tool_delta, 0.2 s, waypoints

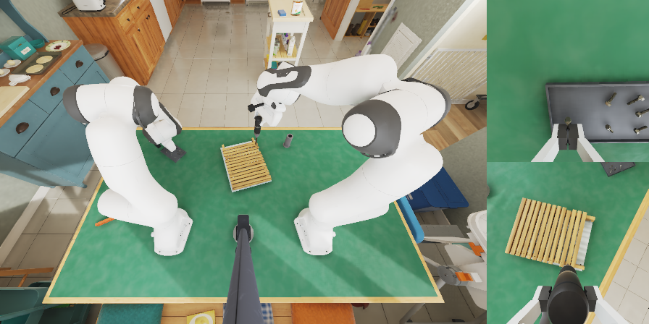R 81 629 619, -41 88 -23, -50 -1 87, 36. L -503 867 620, 0 100 0, 80 0 -61, 2. Head 0 60. Camera 1656, 0 87 50, 100 0 0

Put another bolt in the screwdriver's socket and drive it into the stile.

R502500501500499500490 L500500500500500500498 E500500
